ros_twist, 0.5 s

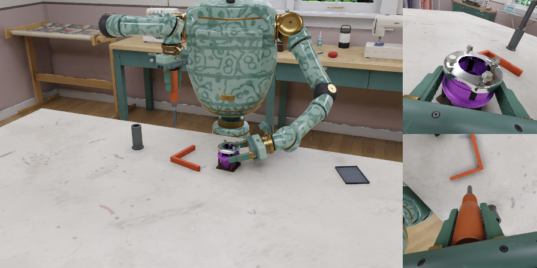R 455 -161 266, -1 0 -100, 83 -56 0, 34. L 527 49 50, 25 -94 -21, -97 -26 0, 80. Base. Camera 1846 183 705, -90 -16 -40, -17 99 -1

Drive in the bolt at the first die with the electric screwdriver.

right_twist: {linear: {x: 0.046, y: 0.217, z: 0.000}, angular: {x: 0.00, y: 0.02, z: -0.48}}
right_gripper: {position: 0.001}
left_twist: {linear: {x: 0.000, y: 0.000, z: 0.000}, angular: {x: 0.00, y: 0.00, z: 0.00}}
left_gripper: {position: 0.068}
cmd_vel: {linear: {x: 0.000, y: 0.000}, angular: {z: 0.000}}
